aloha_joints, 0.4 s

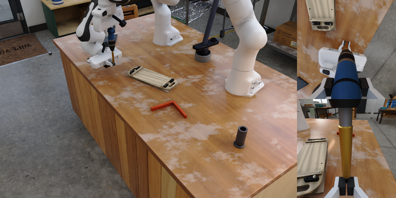R joints 11 42 -8 112 85 90 25, 576 -130 95, -17 98 -14, 99 17 0, 2. L joints 32 31 14 81 -8 70 -20, 573 -122 290, 0 2 -100, 93 37 1, 36. Camera 1173 1180 917, -43 -67 -60, -84 55 -2
[0.565, 0.544, 0.251, 1.418, -0.144, 1.213, -0.357, 0.45, 0.193, 0.741, -0.143, 1.962, 1.477, 1.568, 0.437, 0.02]

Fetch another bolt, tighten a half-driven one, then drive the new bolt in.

[0.565, 0.548, 0.250, 1.425, -0.145, 1.202, -0.356, 0.00, 0.193, 0.739, -0.143, 1.962, 1.477, 1.570, 0.438, 0.00]
